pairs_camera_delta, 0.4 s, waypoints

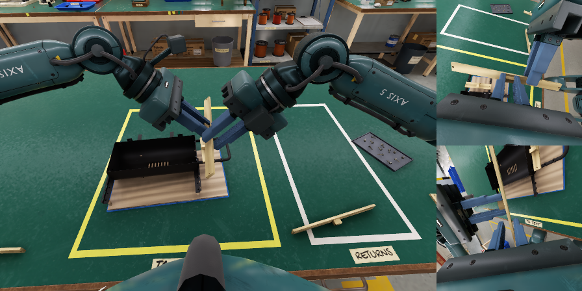R -8 -12 391, -71 53 46, 70 48 53, 19. L -31 -38 423, 69 48 54, 5 71 -70, 17. Base. Camera 500, 0 -71 -71

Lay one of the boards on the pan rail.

R: position x=+58 y=-3 z=-8 rotation rx=+7.1 ry=-3.1 rz=-9.5 grip=+4 | L: position x=-6 y=+4 z=+3 rotation rx=+2.4 ry=+0.7 rz=+3.7 grip=-17 | base forward=+0 left=+0 turn_left=+0.0
